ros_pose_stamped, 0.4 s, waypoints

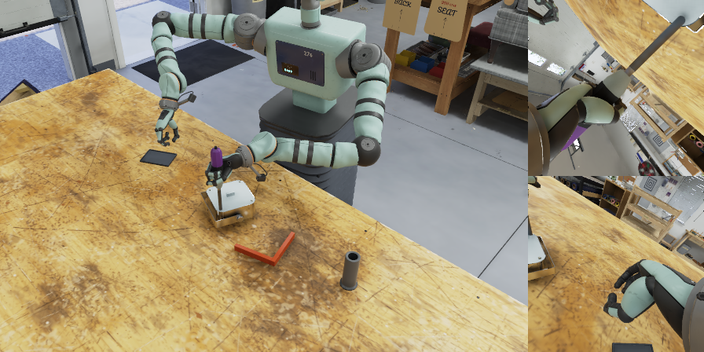R 504 -248 139, 3 34 -94, 100 -8 0, 4, tips 15 27 90, 15 52 91, 5 36 62. L 652 42 204, 98 20 -10, -20 98 5, 0, tips 30 -55 86, 16 -30 59, 5 -29 59. Base. Camera 1424 748 1026, -65 -45 -61, -56 83 0
right_pose: {position: {x: 0.5038, y: -0.2480, z: 0.1394}, orientation: {x: -0.725, y: -0.667, z: -0.128, w: 0.118}}
right_gripper: {position: 0.0044}
right_thumb: {thumb_x: 0.0148, thumb_y: 0.0273, thumb_z: 0.0901}
right_index: {index_x: 0.0150, index_y: 0.0523, index_z: 0.0912}
right_middle: {middle_x: 0.0051, middle_y: 0.0364, middle_z: 0.0622}
left_pose: {position: {x: 0.6520, y: 0.0424, z: 0.2042}, orientation: {x: -0.058, y: 0.738, z: 0.083, w: 0.667}}
left_gripper: {position: 0.0000}
left_thumb: {thumb_x: 0.0301, thumb_y: -0.0549, thumb_z: 0.0856}
left_index: {index_x: 0.0164, index_y: -0.0298, index_z: 0.0594}
left_middle: {middle_x: 0.0047, middle_y: -0.0287, middle_z: 0.0590}
base: {forward: 0.0000, left: 0.0000, turn_left: 0.000}

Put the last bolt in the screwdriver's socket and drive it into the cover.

right_pose: {position: {x: 0.5043, y: -0.2480, z: 0.1391}, orientation: {x: -0.724, y: -0.667, z: -0.128, w: 0.118}}
right_gripper: {position: 0.0042}
right_thumb: {thumb_x: 0.0149, thumb_y: 0.0280, thumb_z: 0.0901}
right_index: {index_x: 0.0150, index_y: 0.0523, index_z: 0.0911}
right_middle: {middle_x: 0.0051, middle_y: 0.0364, middle_z: 0.0618}
left_pose: {position: {x: 0.6519, y: 0.0426, z: 0.1994}, orientation: {x: -0.057, y: 0.736, z: 0.084, w: 0.670}}
left_thumb: {thumb_x: 0.0288, thumb_y: -0.0610, thumb_z: 0.0815}
left_index: {index_x: 0.0186, index_y: -0.0388, index_z: 0.0443}
left_middle: {middle_x: 0.0052, middle_y: -0.0377, middle_z: 0.0480}
base: {forward: 0.0000, left: 0.0002, turn_left: 0.000}
